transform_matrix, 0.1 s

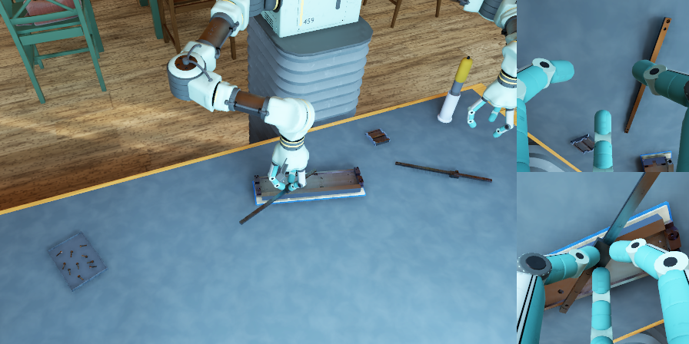R 504 -274 84, 1 -1 -100, -94 -34 0, 14, tips 0 -12 145, 16 7 146, -15 7 146. L 548 329 140, 0 0 -100, 100 0 0, 59, tips 0 38 146, 33 -19 147, -32 -19 147. Base. Camera 1216 -636 986, -63 24 -73, 36 93 0
right matrix: 0.336 -0.942 0.006 0.504 -0.942 -0.336 -0.010 -0.274 0.011 -0.003 -1.000 0.084; gripper: 0.014; thumb: 0.000 -0.012 0.145; index: 0.016 0.007 0.146; middle: -0.015 0.007 0.146
left matrix: 0.004 1.000 -0.003 0.548 1.000 -0.004 0.003 0.329 0.003 -0.003 -1.000 0.140; gripper: 0.059; thumb: 0.000 0.038 0.146; index: 0.033 -0.019 0.147; middle: -0.032 -0.019 0.147
base: 0.000 0.000 0.000

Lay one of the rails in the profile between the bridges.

right matrix: 0.063 -0.998 0.003 0.496 -0.998 -0.063 -0.011 -0.222 0.011 -0.002 -1.000 0.084; gripper: 0.000; thumb: 0.000 0.003 0.136; index: -0.010 -0.005 0.129; middle: 0.011 -0.006 0.129
left matrix: 0.004 1.000 -0.004 0.548 1.000 -0.004 0.004 0.329 0.004 -0.004 -1.000 0.140; gripper: 0.060; thumb: 0.000 0.038 0.147
